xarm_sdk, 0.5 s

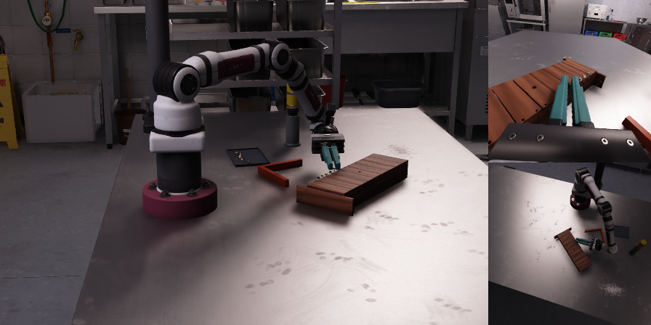R 367 79 65, -3 -99 -16, -100 4 0, 6. Camera 49 -1636 621, 6 95 -30, 100 -6 -1
arm.set_servo_cartesian([367.1, 79.3, 65.4, -179.0, -80.9, -93.0])
arm.set_gripper_position(63)

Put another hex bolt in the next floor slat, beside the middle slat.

arm.set_servo_cartesian([367.2, 79.3, 62.4, -179.3, -80.9, -92.7])
arm.set_gripper_position(0)
